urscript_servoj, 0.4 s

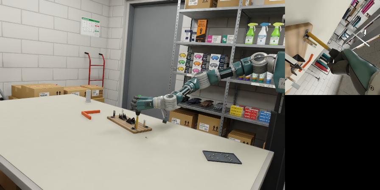R joints 36 61 -51 64 -18 -59 17, 539 -696 143, -18 -98 -12, 98 -17 -10, 0, tips 35 64 103, 20 38 67, 5 36 67, -9 33 63, -22 31 60. Torso joints 700. Base. Camera 1483 64 420, -79 -58 -18, -60 79 9
servoj([0.6242, 1.0667, -0.8823, 1.1217, -0.3131, -1.0382, 0.2886])
rq_move(255)
set_thumb([0.035, 0.064, 0.103])
set_index([0.020, 0.038, 0.067])
set_middle([0.005, 0.036, 0.067])
set_ring([-0.009, 0.033, 0.063])
set_little([-0.022, 0.031, 0.060])
set_torso([0.700])
set_base([0.000, 0.000, 0.0000])

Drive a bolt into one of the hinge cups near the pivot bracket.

servoj([0.6225, 1.0789, -0.8844, 1.1473, -0.3107, -1.0545, 0.2660])
set_thumb([0.034, 0.065, 0.102])
set_index([0.021, 0.046, 0.056])
set_middle([0.005, 0.044, 0.059])
set_ring([-0.011, 0.044, 0.055])
set_little([-0.022, 0.040, 0.048])
